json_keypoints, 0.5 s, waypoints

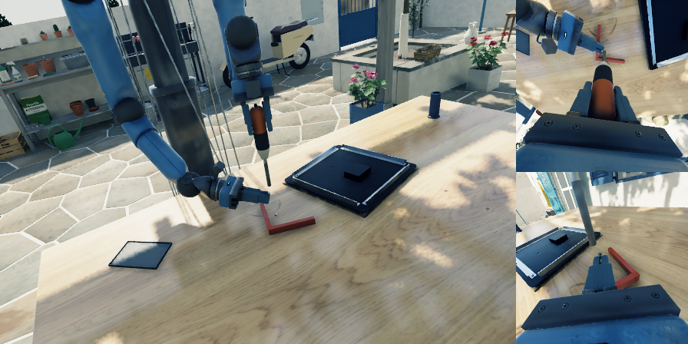R 494 34 836, 62 75 -23, 77 -64 1, 2. L 506 49 1046, 23 -9 -97, 38 92 1, 38. Base. Camera 1183 -272 1342, -80 35 -49, 47 87 -16
{"right": {"points": [419.7, -55.5, 863.6, 485.8, 41.3, 835.8, 502.8, 27.3, 836.0]}, "left": {"points": [478.7, 58.8, 1162.0, 517.0, 75.3, 1045.8, 494.9, 21.9, 1045.3]}, "base": [0.0, 0.0, 0.000]}

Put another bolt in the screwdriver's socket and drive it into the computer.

{"right": {"points": [419.1, -55.3, 864.3, 484.3, 42.3, 836.5, 503.0, 26.8, 836.8]}, "left": {"points": [478.6, 53.5, 1153.8, 515.6, 65.9, 1037.6, 496.7, 20.2, 1037.3]}, "base": [0.0, 0.1, 0.000]}
